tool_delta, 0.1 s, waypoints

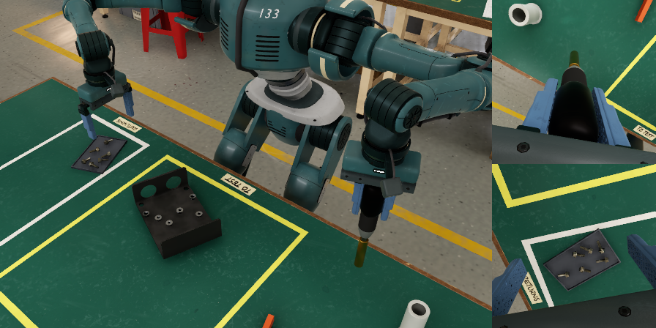R -347 706 982, 0 100 0, -62 0 -79, 110. L 200 587 560, 1 100 2, -95 0 32, 36. Base. Camera 867, -1 65 76, 100 1 0

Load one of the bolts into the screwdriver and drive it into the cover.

R500500500500500501500 L500500499500500500464 B501464500
